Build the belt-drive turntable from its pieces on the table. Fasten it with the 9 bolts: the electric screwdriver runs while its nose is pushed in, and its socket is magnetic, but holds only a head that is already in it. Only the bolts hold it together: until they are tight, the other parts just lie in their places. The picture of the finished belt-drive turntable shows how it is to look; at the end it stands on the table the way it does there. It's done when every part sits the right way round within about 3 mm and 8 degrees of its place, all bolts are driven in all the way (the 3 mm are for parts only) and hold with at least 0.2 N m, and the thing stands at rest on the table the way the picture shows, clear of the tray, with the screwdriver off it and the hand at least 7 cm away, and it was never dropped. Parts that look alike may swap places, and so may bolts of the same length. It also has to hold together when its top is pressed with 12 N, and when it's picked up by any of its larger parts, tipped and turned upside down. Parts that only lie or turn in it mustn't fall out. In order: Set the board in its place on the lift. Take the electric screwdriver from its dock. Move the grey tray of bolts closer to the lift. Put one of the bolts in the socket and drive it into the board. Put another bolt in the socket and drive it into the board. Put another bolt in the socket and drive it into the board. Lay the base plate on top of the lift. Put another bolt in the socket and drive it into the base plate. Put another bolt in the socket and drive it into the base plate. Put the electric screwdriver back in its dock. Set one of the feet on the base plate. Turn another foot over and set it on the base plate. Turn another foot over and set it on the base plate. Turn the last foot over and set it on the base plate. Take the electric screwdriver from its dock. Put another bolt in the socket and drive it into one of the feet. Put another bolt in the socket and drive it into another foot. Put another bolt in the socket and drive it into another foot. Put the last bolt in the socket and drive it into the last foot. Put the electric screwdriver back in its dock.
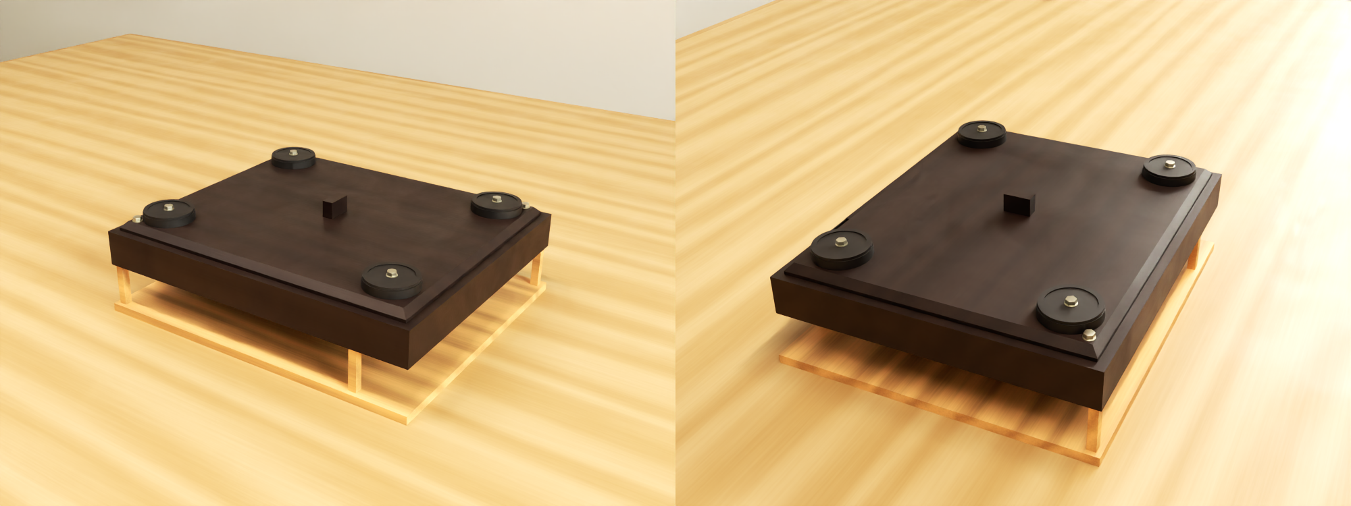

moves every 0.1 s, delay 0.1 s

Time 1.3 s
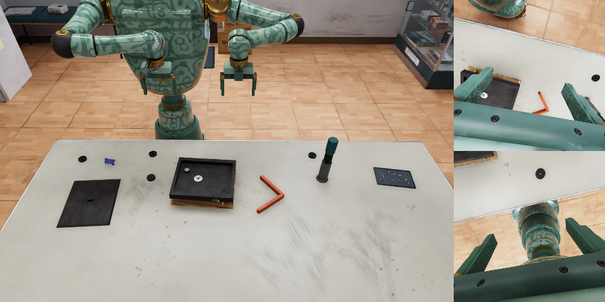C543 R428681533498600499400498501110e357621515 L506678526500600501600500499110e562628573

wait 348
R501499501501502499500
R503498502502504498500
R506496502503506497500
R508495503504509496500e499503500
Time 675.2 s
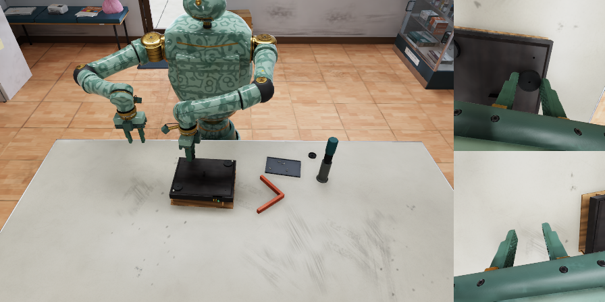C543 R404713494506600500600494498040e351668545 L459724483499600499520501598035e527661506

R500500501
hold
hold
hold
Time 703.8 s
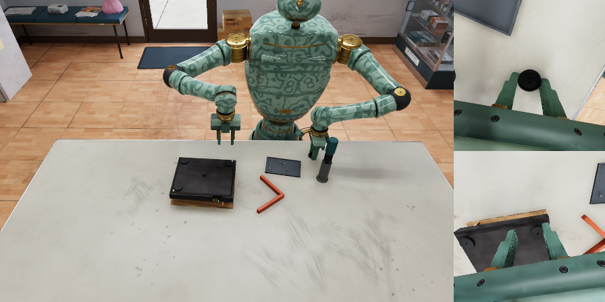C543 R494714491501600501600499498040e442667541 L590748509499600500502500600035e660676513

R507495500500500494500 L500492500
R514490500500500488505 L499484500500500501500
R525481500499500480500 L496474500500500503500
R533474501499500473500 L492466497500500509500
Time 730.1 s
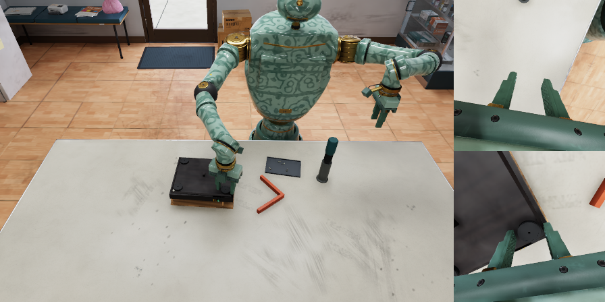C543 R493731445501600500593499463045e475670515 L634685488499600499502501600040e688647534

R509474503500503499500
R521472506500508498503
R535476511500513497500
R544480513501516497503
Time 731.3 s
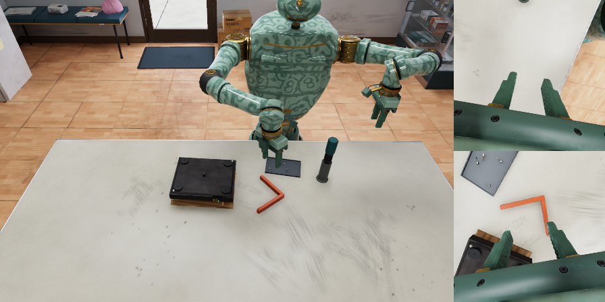C543 R537705458512599498558491419056e482655511 L634685488499600499502501600040e688647534

R547481515502517496500
R548482515503517496500
R547482514503517495500
R546482514502517495505
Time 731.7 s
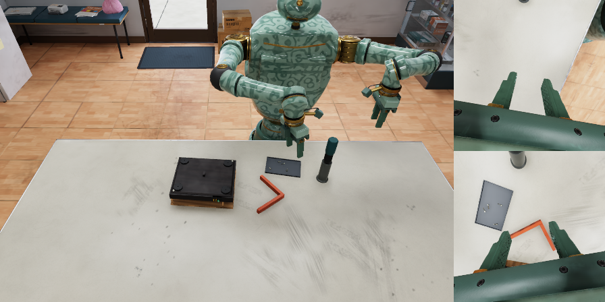C543 R558697464517599497534492406061e493649509 L634685488499600499502501600040e688647534

R546482516503516496500
R546481516503516496500
R546480515503517496500e532482504
R543484514503515496504
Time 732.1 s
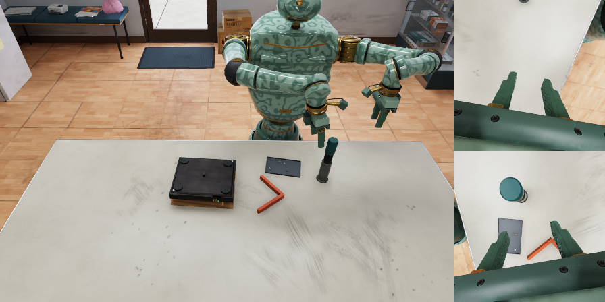C543 R579690471522598496509494401066e506643509 L634685488499600499502501600040e688647534

R537493512503512496500
R525503508502508497500
R511510504501504499500
R503510502
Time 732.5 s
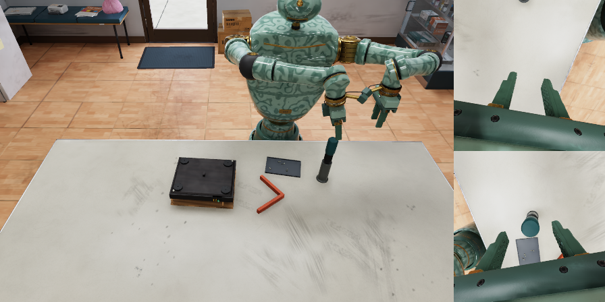C543 R595686476525597496490499401070e518639510 L634685488499600499502501600040e688648534

hold
R499500500
hold
hold
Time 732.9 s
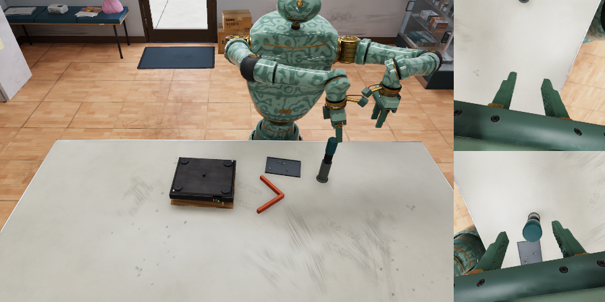C543 R595689476526597496488499401070e518641510 L634685488499600499502501600040e688648534

hold
hold
hold
hold
hold
hold
hold
R500500501
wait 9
R500502500
R499507500
R499513500500500500503
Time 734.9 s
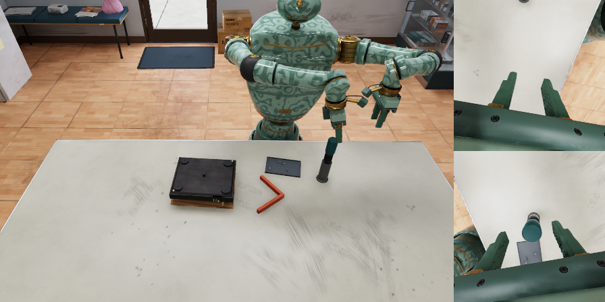C543 R595690476526597496489499401070e518641510 L634685488499600499502501600040e688648534

R498521500
R498525501500500500493
R499527501
R499527501499500500493e498512498
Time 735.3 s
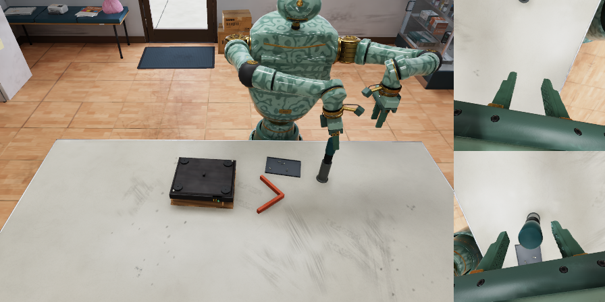C543 R595700476526597496489499401065e517646509 L634685488499600499502501600040e688648534

R499527501
R499524501500500500493
R499517500
R500510500
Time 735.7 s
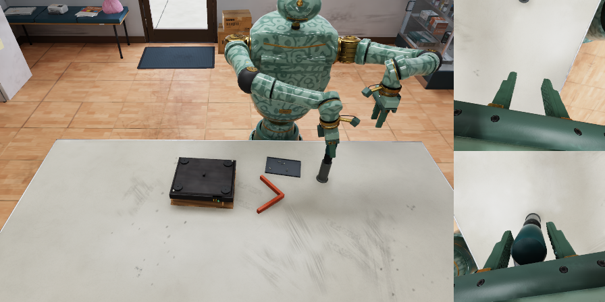C543 R594711476525597496489499401053e516652508 L634685488499600499502501600040e688648534

R500504501
hold
hold
R500499500500500500503
hold
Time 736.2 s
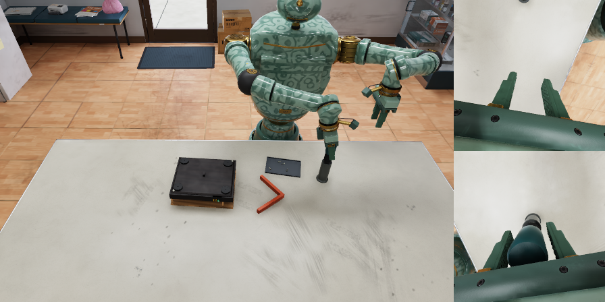C543 R594713476526597496489499401053e516654508 L634685488499600499502501600040e688648534

R500499501500500500496
hold
hold
hold
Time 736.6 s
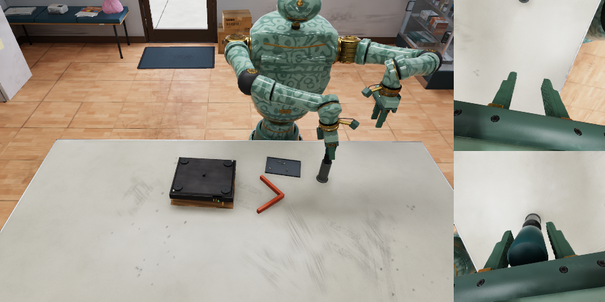C543 R595713476526597496489499401052e516654508 L634685488499600499502501600040e688648534

R500499500500500500460
R500499500500500500460
R500500501500500500490
R500500501500500500490
R500500501500500500490
hold
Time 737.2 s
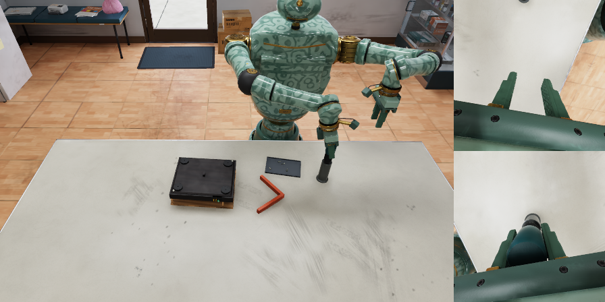C543 R594713476525597496489499401037e516654508 L634685488499600499502501600040e688648534

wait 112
R500498501 L499501501500498500503
R500493501 L498505502500494500500
R500484501 L496510503500489500493
R500471501 L494517506500481500500
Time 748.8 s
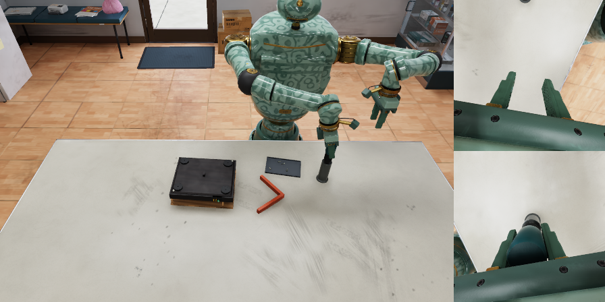C543 R595712476525597496489499401037e516653508 L634686488499600499498501600043e688648534

R500465501 L491522507500474500493
R500463500 L490526507500470500500
R499463500 L489527508500468500493
R499462501 L489527509500467500500
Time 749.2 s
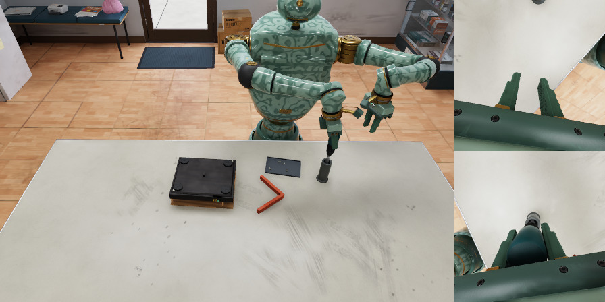C543 R595699476525597496489499401037e517646509 L630696491500600499463501593030e688654533

R495463501500501500500e498477505 L490528509499467500493
R486466499500503500500 L489528508499468500500
R474472498500505500500 L489527508500469500494
R461479498500508500500 L489526507500470500500
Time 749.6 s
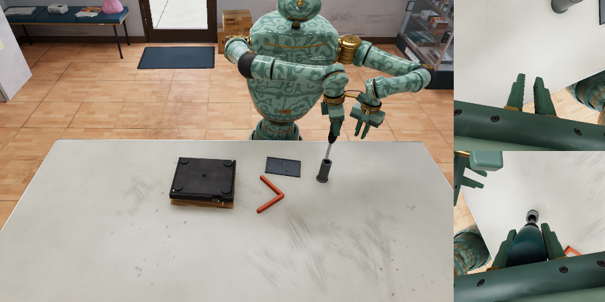C543 R592683476525597495486499401037e515637511 L626708494500600498423501564016e687663532

R453483498500509500500 L491523507500474500500
R450485498500510500500 L493516505500482500500
R450485498500510501500 L496509503500489500500
R450485498501510501500 L498503502
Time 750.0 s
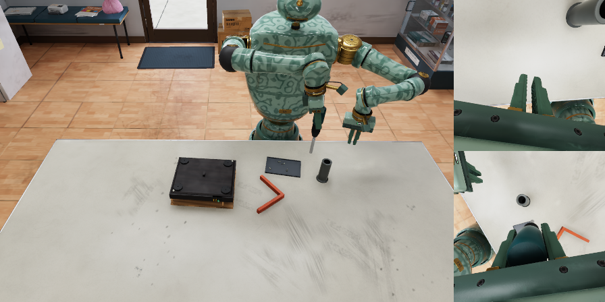C543 R573675474525596491474498404037e497631512 L622718497501600499405501531009e685670531

R453485498501509500500e464489513
R456487498500508500500
R464489498500507501500
R475493499500505501500
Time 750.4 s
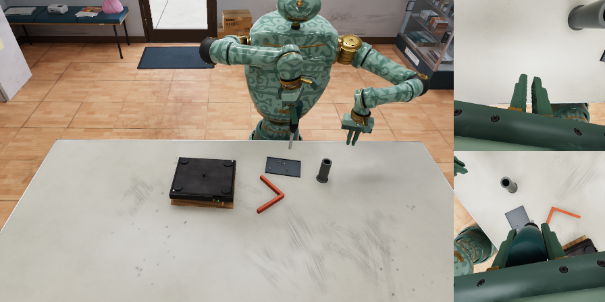C543 R553669474524597488461499408037e480627518 L622719497501600499404501527009e685671531

R486496500
R494498501500501500500
hold
hold
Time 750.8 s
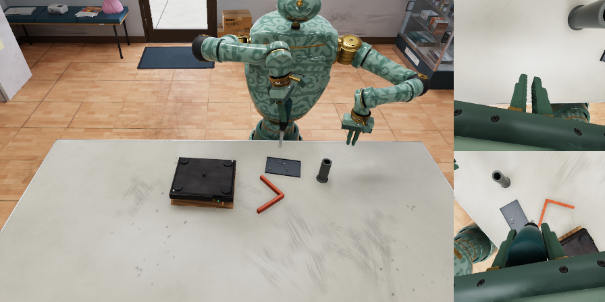C543 R546668473522597488456498410037e476627520 L622719497501600499404501527009e685671531

hold
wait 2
B501493500
B503482500
R496499500 B505470500
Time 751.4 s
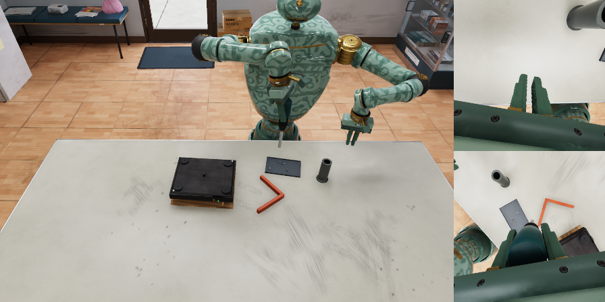C543 R544668473522597487456498410037e474627520 L620719497500600499404501527009e684671531

B507459499
B509450500
B510444500
B510440500
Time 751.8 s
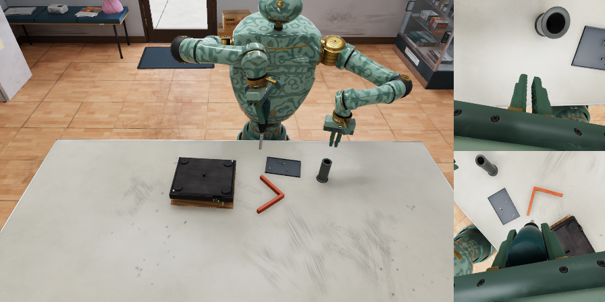C543 R524668470522597487456498410037e457627518 L600719494501600499404501527009e667671529

B511439500
B511440500
B509444499
B508453499
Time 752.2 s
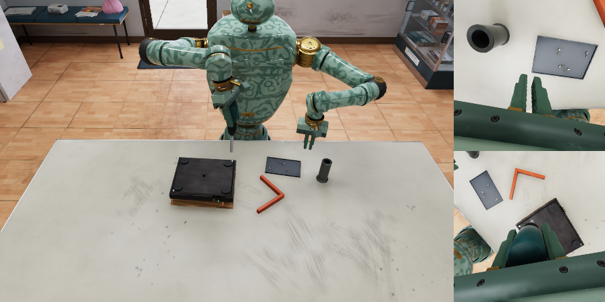C543 R497668466523597487456499410037e431627514 L573719490501600499404501527009e640671525

B507462500
B505473500
B502486500
hold
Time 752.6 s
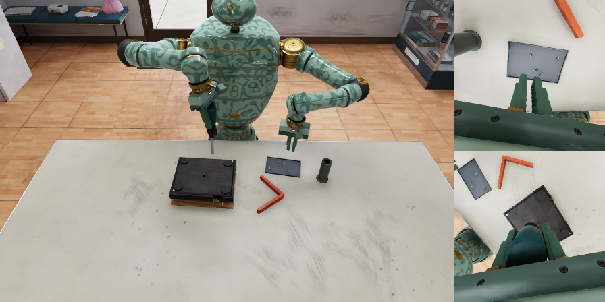C543 R482668464523597487456499410037e414627512 L558719488501600499404501527009e623671522

hold
hold
hold
hold
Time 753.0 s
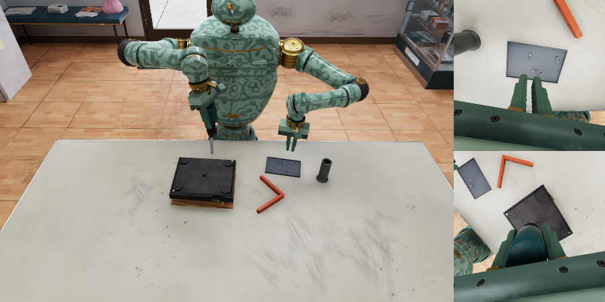C543 R482668465522597487456498410037e413627512 L559719489501600499404501527009e622671522

hold
hold
hold
hold
hold
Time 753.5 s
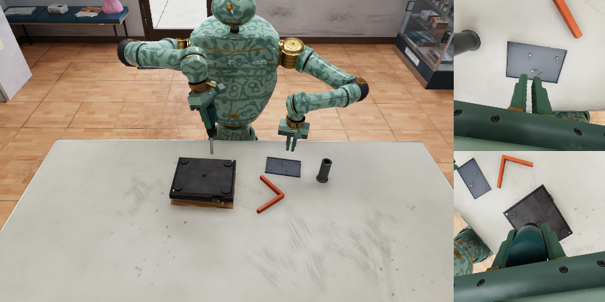C543 R482668465522597487456498410037e413627512 L559719489501600499404501527009e622671522

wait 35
L500502501
L501506501
L501514502
L502522503500500500505
L502528504
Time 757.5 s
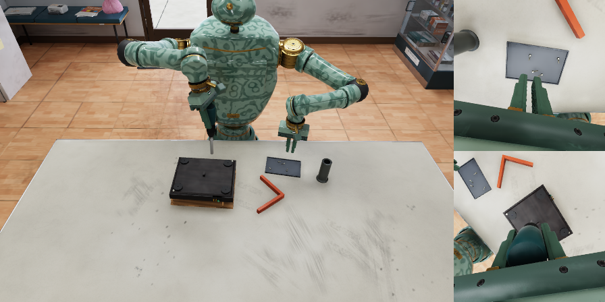C543 R482668465522597487456498410037e413627512 L559722489501600499404501527009e622673523

L502530504
L502529502499500500497
L502527501
L501521501
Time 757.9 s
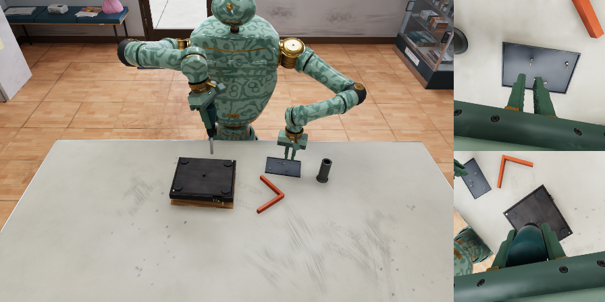C543 R482668465522597487456498410037e413627512 L560735490501600500404501527013e622679526

L500514501
L500507501
L500502500
hold
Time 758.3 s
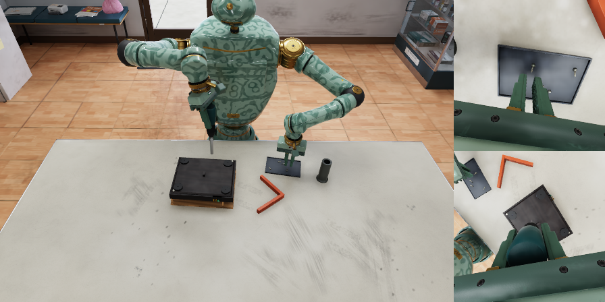C543 R482668465522597487456498410037e413627512 L560742490501600499404501528011e622682527

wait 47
L500500500
L499501499
L499502498
L499503497
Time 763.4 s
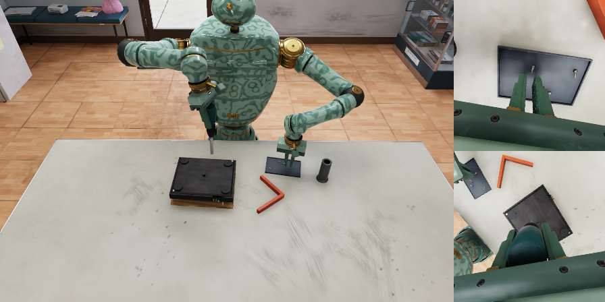C543 R482668465522597487456498410037e413627512 L560743490501600499404501527011e622682526

L498503497
L498502497
L498502497
L499503497
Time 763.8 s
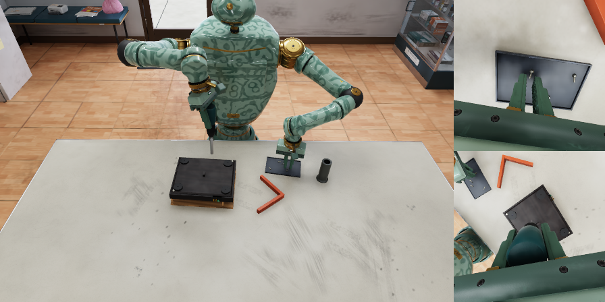C543 R482668465522597487456498410037e413627512 L559744488501600499404501527011e621683526

L499504498
L499504499
L500505500
L500505500
